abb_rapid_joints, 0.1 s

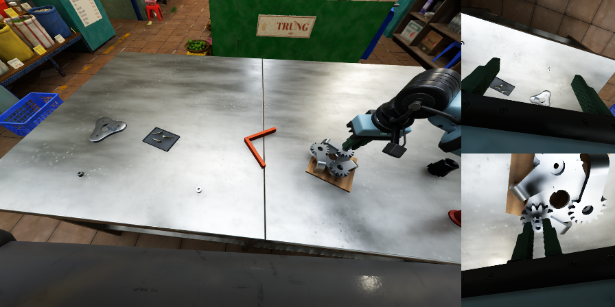R joints 111 64 -80 108 -102 84 -136, 530 -349 75, 18 0 -98, 0 100 0, 16. L joints 62 122 -2 126 131 -96 29, 292 406 315, 1 1 -100, 0 100 1, 110. Torso joints 332. Base. Camera 210 3 462, 57 3 -82, 5 -100 0
T_ROB_R: MoveAbsJ [110.6,63.9,-79.7,107.8,-102.3,83.6,-136.4], vmax, fine, tool0;
T_ROB_R: g_MoveTo 15.5;
T_ROB_L: MoveAbsJ [61.8,122.5,-2.1,126.5,130.9,-95.6,29.3], vmax, fine, tool0;
T_ROB_L: g_MoveTo 110.0;
Set_torso [332.2];
Set_base [0.0,0.0,0.0];

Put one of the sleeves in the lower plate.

T_ROB_R: MoveAbsJ [109.8,63.4,-80.0,107.0,-103.0,82.7,-136.6], vmax, fine, tool0;
T_ROB_R: g_MoveTo 9.1;
Set_base [0.0,-0.1,0.0];
